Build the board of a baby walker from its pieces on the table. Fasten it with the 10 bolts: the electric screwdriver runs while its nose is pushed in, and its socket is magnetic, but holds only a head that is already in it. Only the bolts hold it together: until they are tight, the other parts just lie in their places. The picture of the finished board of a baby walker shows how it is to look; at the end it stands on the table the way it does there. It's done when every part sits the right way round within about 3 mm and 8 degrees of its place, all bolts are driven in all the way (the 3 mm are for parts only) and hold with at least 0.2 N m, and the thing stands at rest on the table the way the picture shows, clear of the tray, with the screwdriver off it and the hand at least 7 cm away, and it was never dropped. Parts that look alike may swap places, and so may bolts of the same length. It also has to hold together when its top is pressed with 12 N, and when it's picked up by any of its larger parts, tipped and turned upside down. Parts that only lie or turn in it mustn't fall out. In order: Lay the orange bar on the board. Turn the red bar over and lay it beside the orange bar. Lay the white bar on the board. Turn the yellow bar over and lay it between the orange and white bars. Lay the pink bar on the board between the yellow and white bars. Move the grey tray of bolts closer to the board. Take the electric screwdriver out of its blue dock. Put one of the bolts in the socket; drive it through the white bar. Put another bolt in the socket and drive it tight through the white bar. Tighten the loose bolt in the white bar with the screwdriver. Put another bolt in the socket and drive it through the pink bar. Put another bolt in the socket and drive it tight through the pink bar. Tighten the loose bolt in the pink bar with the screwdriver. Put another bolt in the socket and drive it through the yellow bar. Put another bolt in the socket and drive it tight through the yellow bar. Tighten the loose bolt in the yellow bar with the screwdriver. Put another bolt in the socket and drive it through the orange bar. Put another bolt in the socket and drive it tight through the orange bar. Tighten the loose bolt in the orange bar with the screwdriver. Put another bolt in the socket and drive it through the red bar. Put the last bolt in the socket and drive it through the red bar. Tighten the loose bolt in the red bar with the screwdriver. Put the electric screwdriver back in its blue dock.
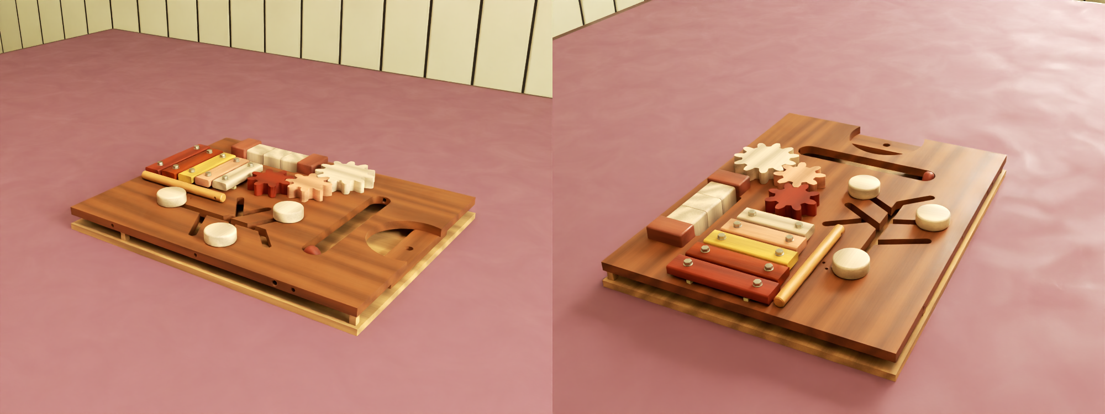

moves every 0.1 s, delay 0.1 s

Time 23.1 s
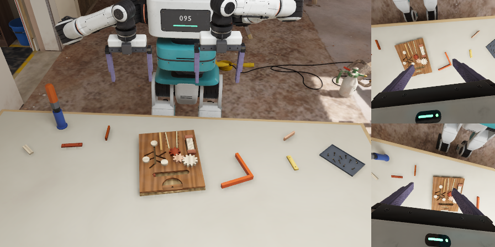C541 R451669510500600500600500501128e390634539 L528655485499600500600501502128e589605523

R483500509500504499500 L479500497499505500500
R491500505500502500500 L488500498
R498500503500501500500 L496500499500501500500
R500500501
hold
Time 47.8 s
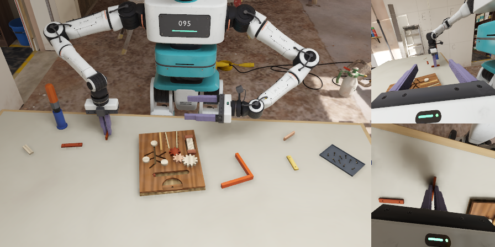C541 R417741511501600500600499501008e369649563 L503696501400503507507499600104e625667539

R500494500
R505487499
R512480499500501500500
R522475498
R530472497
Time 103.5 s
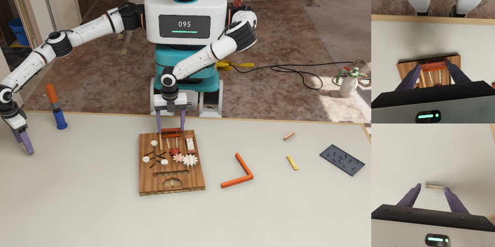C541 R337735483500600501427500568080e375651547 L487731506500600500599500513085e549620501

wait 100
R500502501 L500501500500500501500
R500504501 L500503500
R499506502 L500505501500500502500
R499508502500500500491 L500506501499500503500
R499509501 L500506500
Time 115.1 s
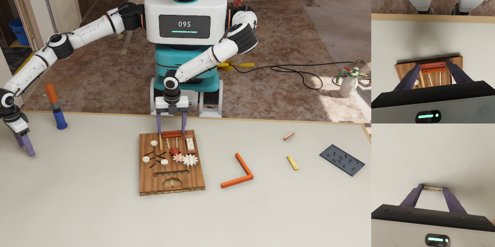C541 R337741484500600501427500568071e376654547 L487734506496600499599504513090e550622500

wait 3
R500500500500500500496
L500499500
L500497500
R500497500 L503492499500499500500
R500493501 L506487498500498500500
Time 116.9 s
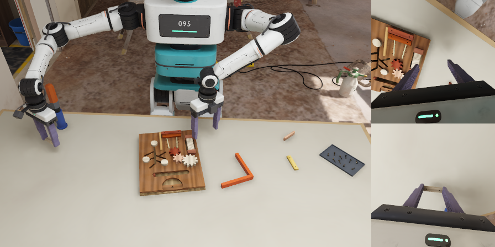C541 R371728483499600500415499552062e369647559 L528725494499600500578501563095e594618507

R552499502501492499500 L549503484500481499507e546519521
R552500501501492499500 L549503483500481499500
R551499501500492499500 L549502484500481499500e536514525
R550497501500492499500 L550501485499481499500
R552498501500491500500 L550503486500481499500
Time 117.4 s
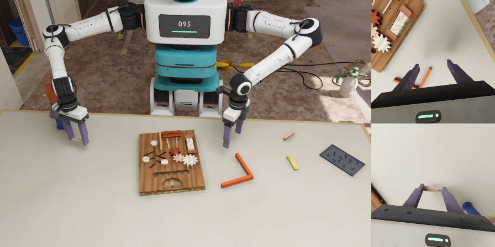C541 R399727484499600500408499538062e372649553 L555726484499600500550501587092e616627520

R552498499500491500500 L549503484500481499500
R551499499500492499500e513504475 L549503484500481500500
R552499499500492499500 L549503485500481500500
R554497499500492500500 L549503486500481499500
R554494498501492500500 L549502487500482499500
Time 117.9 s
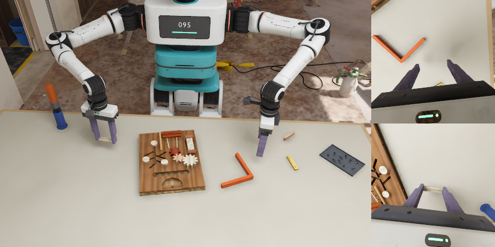C541 R428727484499600500403499523062e380652539 L582728476499600500515500599092e626631531

R552495498500491499500 L548505487500482499500
R551498500500491499500 L547509486499482500500
R551499501500492500500 L539513488499484500500
R551497501500492500500 L530515491500488499500
R551497501500492499500 L518513493500493499500
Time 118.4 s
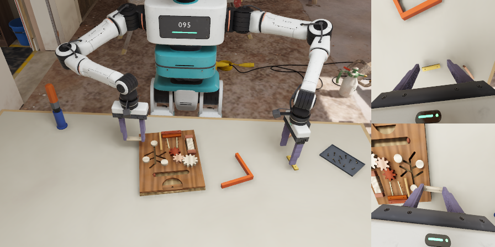C541 R457725484499600500400499507062e396655523 L606733469499600500483500599092e629635534

R551498501500492499500 L507509496
R549501500500492500500 L502504498499499499500
R546506500499492500500
R538511500499493499500
R528513500500495499500
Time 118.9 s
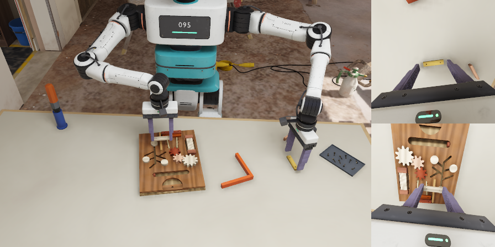C541 R483726484499600500400499492062e415658513 L610736467500600500478501598092e628636533

R517512500500497499500
R508509500
R503505500
hold
hold
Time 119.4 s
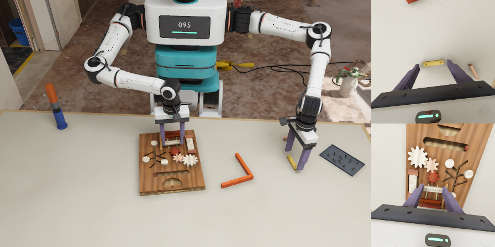C541 R490730484500600500401500488062e420660512 L610736467501600499478501598092e628636533

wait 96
R500501500
R500502500500500501500 L499502500
R500503501500501502500 L499504500
R500505501500501502500 L499506500
R500507500499501502500 L499508500500500500491
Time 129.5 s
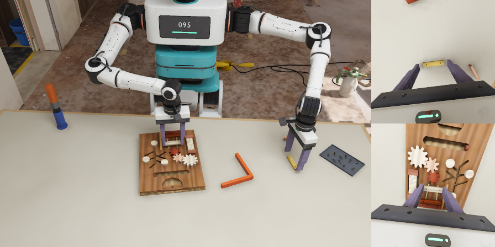C541 R490731484498600500401498489062e421660511 L609737467500600499478501598092e628636533

R500507499 L499508500
R501506500500501500500 L499506500
L499504500
R500502500500500500514 L500503499
R500501500500500500505
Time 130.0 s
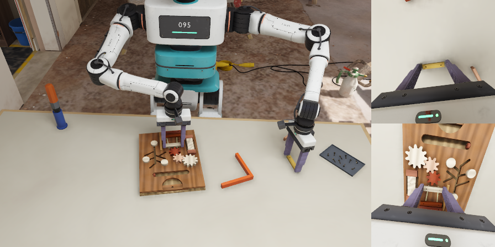C541 R490734484497600500401497490062e422661512 L609740467500600499478501598083e627637531

hold
hold
hold
hold
hold
hold
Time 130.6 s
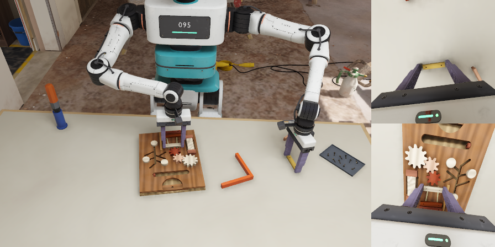C541 R490735484497600500401497490067e422661512 L609741467500600499478501598083e627637531

L500500500500501500486
hold
hold
hold
hold
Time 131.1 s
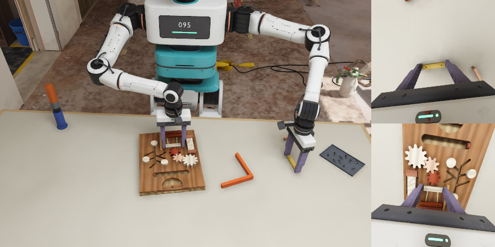C541 R490734484497600500401497490067e422661512 L609741467500600499479501598078e627637531

hold
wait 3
R500498500
R500496501500499500500
R499492501499497500500 L499497501
R499489501498494499500 L497492502500500501500
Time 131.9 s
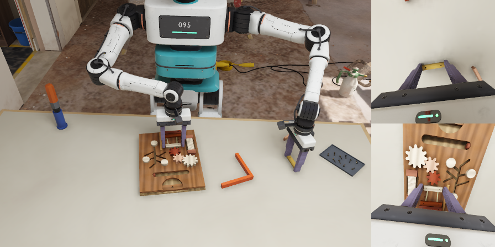C541 R490733484497600500401497489067e421661511 L609741467500600499479501598074e627637532

R500486501495486497500 L492485503499500504500
R501484501492477495521 L484480505499501508500
R501485503488469493500 L472476508498502513500
R502486505484464490500 L463476512497503518500
R503485506482464485500 L455480514497504521500
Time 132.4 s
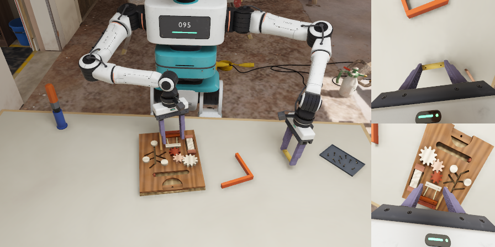C541 R491725485509598485413500451081e408657516 L599731470485599497481500598074e632636540

R504485507482466482500 L449484515497504522500
R505485508483469479500 L445487515497504522500
R506485510484472477500 L445488515497503523500e504503511
R505486512487477476500 L448488515498503522500
R504488513490480476500 L451488514498503520500
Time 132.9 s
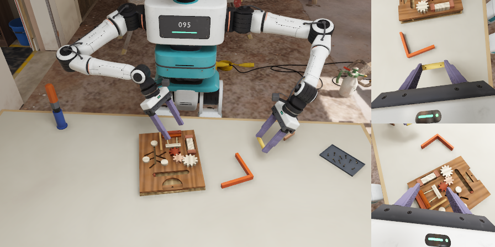C541 R494716491556578473456501410088e383658538 L571722478447585494488500599074e635638547

R503489510493484478500e480496526 L456489512498503518500
R502490507494489481500 L462491510499503516500
R502490506495491482500e493519523 L466492510499503514500
R502491508496491482500 L465492510499502514500
R501489510496491479500 L463491511499502516500e497506494
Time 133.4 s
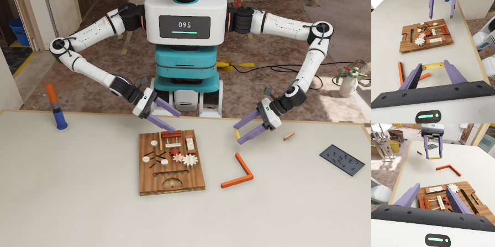C541 R495711496586548483480501402088e376664551 L549716485424565495494500600074e635642547

R501487510496492477500 L462489513499503518500
R501486510496493476500 L457487515499503520500
R501487510497495477500 L451486517500504522500
R500490508498497481500 L450485517500504522500
R500493505498498487500 L452485517500503522500e487527485
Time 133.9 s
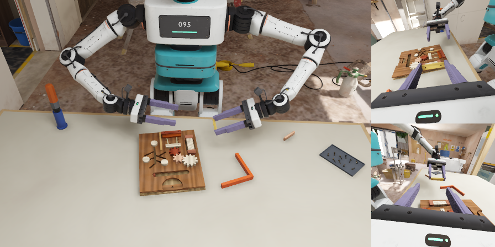C541 R494704501599509492492501400088e381680563 L525710493406534501500499600074e631651541

R500496502499499494500 L454487516500503521500
R500499501500499498500 L456489514500503518500
L462492511500502513500
L471495507500501508500
L481497503
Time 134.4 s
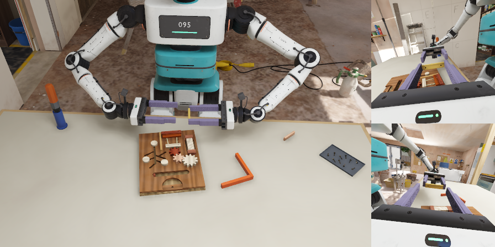C541 R494702502600500494494500400088e382683563 L502704501400502506506499600074e622666534

L489499502500500501500
L495500501
hold
L500500500
hold
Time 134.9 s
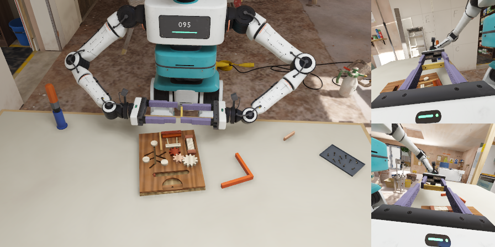C541 R494702502600500494494500400088e382683563 L498703501400500506506499600074e621668533

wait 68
R500500500500500500495
R501500500
R503500500499500500500
R506501499499500500505
R507502498499500500500
R508501498
R508500499499500500500
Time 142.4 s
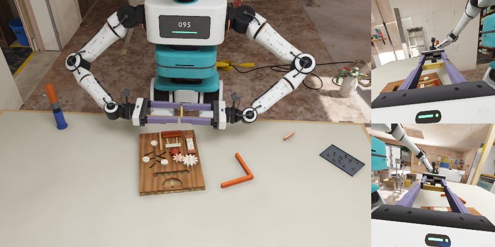C541 R497703502600500494494499400083e384684562 L498703501400500506506499600074e621668533

R506500500
R503500500
R502500500
hold
hold
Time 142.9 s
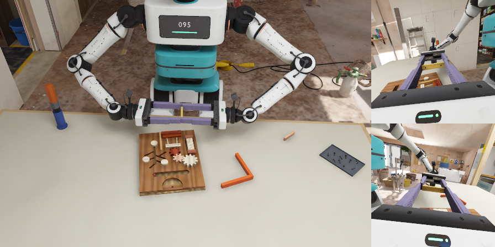C541 R499703502600500494494498400083e385685561 L498703501400500506506499600074e621668534

R500500500500500500486
hold
hold
hold
R501500501
hold
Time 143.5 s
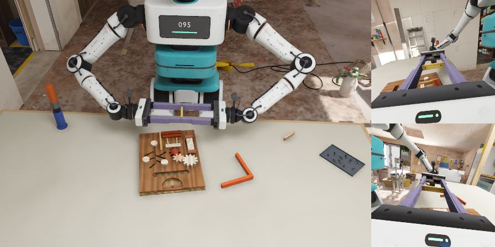C541 R499703502600500494494498400073e385685561 L498703501400500506506500600074e621668533

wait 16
L499500500500500500514
hold
hold
hold
hold
hold
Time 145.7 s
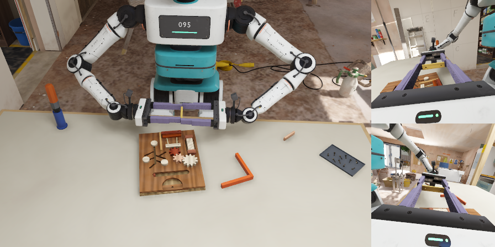C541 R499703502600500494494498400073e385685562 L498703501400500506506500600087e621668533

L501500500e500497498
L504500500
R500501500500500501500 L511500499500500499500
R499501500500500502500 L521501499500499497500
R497503499501500506500 L530503500500499492500
